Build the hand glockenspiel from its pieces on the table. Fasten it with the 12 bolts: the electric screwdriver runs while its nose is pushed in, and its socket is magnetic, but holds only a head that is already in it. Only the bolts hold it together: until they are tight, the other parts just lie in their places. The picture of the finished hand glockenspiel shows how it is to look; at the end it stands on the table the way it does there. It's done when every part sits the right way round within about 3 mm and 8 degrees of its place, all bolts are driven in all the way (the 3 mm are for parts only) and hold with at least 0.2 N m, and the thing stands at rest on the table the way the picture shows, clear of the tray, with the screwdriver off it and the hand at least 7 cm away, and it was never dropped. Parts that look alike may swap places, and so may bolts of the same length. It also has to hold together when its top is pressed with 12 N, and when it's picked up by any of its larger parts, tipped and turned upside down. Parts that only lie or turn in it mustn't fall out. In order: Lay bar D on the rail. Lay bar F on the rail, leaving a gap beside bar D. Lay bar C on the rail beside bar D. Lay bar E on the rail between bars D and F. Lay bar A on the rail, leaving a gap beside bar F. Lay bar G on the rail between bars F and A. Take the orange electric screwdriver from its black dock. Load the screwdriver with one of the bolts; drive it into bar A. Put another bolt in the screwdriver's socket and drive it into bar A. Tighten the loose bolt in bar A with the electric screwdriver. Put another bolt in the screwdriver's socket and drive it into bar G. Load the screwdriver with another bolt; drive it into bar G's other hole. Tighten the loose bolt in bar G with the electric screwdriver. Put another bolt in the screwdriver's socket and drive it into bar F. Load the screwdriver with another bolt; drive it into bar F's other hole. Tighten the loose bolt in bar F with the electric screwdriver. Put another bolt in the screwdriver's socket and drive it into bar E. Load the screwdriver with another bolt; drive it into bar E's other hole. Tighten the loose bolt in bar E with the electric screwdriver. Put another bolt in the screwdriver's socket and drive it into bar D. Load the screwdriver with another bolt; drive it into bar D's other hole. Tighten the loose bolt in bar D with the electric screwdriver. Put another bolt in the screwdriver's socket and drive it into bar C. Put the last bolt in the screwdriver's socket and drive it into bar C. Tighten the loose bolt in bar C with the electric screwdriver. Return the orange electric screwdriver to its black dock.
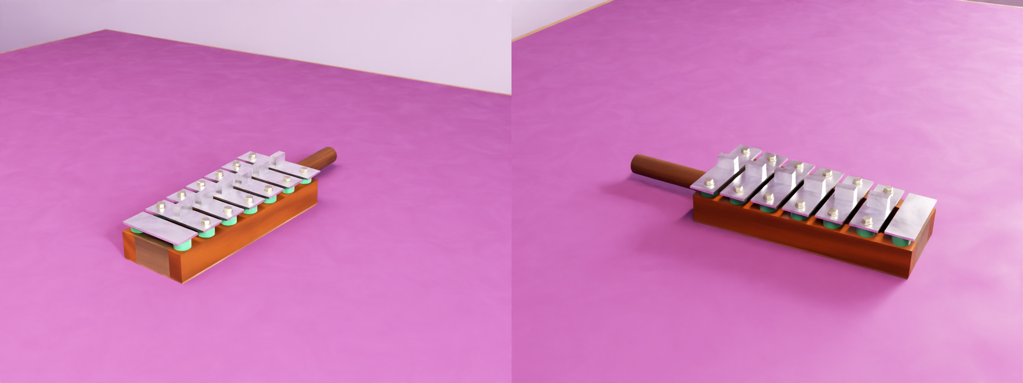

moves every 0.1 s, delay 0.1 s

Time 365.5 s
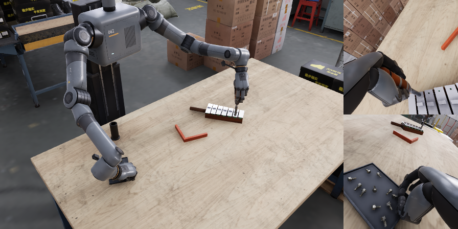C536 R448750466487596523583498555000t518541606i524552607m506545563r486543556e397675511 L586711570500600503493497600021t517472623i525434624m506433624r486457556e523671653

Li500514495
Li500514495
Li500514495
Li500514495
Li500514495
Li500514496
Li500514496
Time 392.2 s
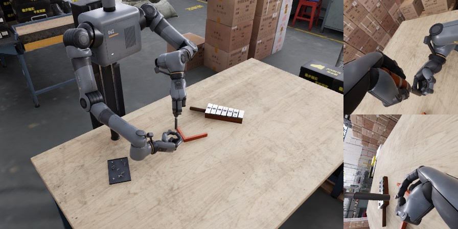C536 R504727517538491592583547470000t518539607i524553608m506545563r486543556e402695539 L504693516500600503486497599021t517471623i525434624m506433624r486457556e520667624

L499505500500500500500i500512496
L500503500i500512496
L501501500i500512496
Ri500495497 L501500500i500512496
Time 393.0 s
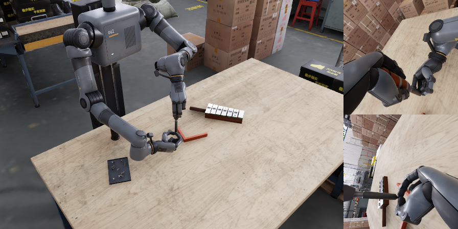C536 R504727517538491592583547470000t518539607i524552608m506545563r486543556e402695539 L504695516500600503485497599021t517471623i525434624m506433624r486457556e520668624

L497500500i500512496
L498499498i500512497m499516493
L500499498i500512497m499516493
L501500498i500512497m499516493
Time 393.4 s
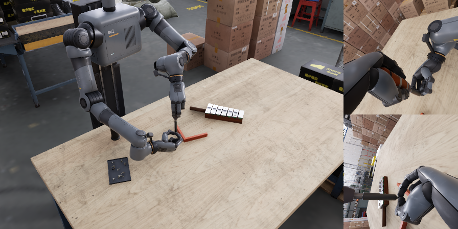C536 R504727517538491592583547470000t518539607i524552608m506545563r486543556e402695539 L503695516501600503485497599021t517471623i525434624m506433623r486457556e520668624

L502499499i500513496m499516493
L502499501i500513496m499516493
Li500513496m499516493
L500499502500502500500i500512496m499516493
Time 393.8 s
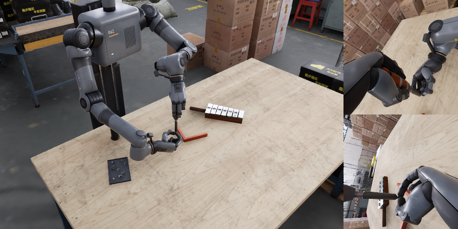C536 R504727517538491592583547470000t518539607i524552608m506545563r486543556e402695539 L504695516500600504485497599021t517471623i525434624m506434624r486457556e520668624

L499500502500509500500i500512496m499516493
L499500501500518500500i500512496
L500499501500525500500i500512496
L500499501500530500500i500512496
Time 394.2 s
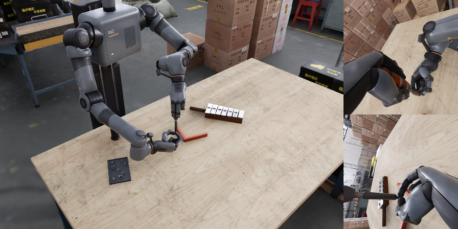C536 R504727517538491592583547470000t518538608i524552608m506545563r486543556e402695539 L503695516501600504505496600021t517471623i525434624m506433623r486457556e522666625

Rt501504499 L500500500500532500500i500512496
Rt501504498 L501499500500531500500i500512496
L501499501500529500500i500512497m499516493
Rt500504498i500498500m500500501r500500501 L500499500499521501500i500512497m499516493
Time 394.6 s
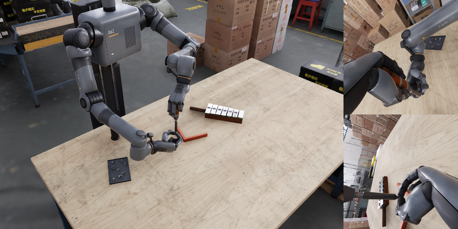C536 R504727517538491592583547470000t518539608i524551607m506545563r486543556e402695539 L504695516503600503549496587021t517471623i525434624m506434624r486457556e524660622

Rt500504498 L500499500500500501500i500512496
L499499500500480500500i500513496m499516493
Ri500497499 L499499500500469500500i500512496m499516493
Rm500500499 L499499500499464500500i500512496
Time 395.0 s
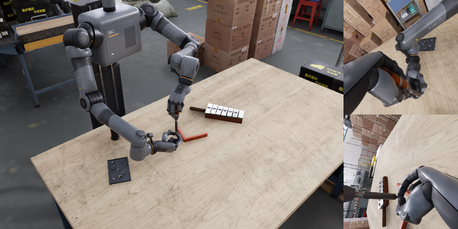C536 R504727517538491592583547470000t517540607i524551608m506545564r486543557e402695539 L504695516502600503542496591021t517472623i525434624m506434624r486457556e524662624

Rr500500499 L498500500499463500500i500512496
Rt501504498 L498500499500464500500t503470488i500512496
L499499499500466500500i500512496
L499499499499469500500i500512496
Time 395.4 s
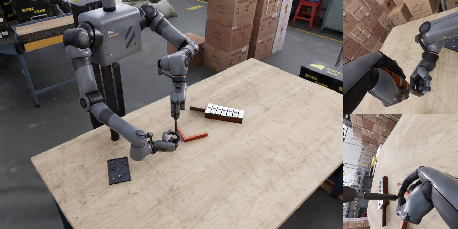C536 R504727517538491592583547470000t517540607i524551608m506545563r486543556e402695539 L504695516500600504489496599021t517471623i525434624m506433624r486457556e520667624

L499499500499477499500i500512496
L499499500500487499500i500512496
L500499500500501500500i500512496
L501500500500511500500i500512496
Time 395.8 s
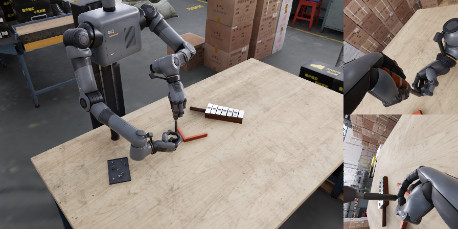C536 R504727517538491592583547470000t517540607i524551608m506545563r486543556e402695539 L503695516500600503462497592021t517471623i525434624m506433624r486457556e518669622

L501500501500514500500i500512496
L500499502500513500500i500512496
L499499502500511500500i500512496
L499499500500496500500i500512496
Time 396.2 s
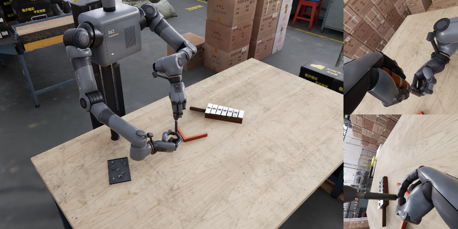C536 R504727517538491592583547470000t517540607i524551608m506545563r486543556e402695539 L504695516500600504481496598021t517471623i525434624m506433624r486457556e520668624

L500499499i500512496
Li500512496
Li500512496
Li500512496
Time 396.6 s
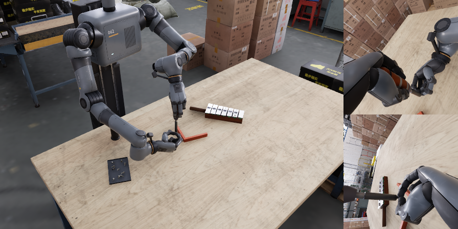C536 R504727517538491592583547470000t517540607i524551608m506545563r486543556e402695539 L504695516500600504475496597021t517471623i525434624m506433624r486457556e519668623

Li500512496
Li500512496
Li500512496
Li500512496
Li500512497m499516493
Li500512497m499516493
Li500512496
Li500512496
Li500512496
Li500512496
Li500512496
Li500512496
Li500512496
Li500512496
Li500512496
R500501500t501503499i500498499m500500501r500500501 Li500512496
R500502500e498499496 Li500512496
